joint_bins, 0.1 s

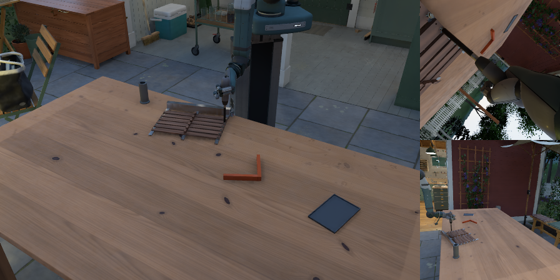R joints 40 60 116 -77 -91, 503 -413 169, 22 -97 -12, 97 23 -10, 0, tips 35 63 103, 20 36 69, 5 34 70. Torso joints 711. Base. Camera 1869 -764 880, -81 20 -55, 25 97 -1

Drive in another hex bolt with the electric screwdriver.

128 128 128 128 128 0 128 128 128 128 128 128 128 128 128 128 128 128 128
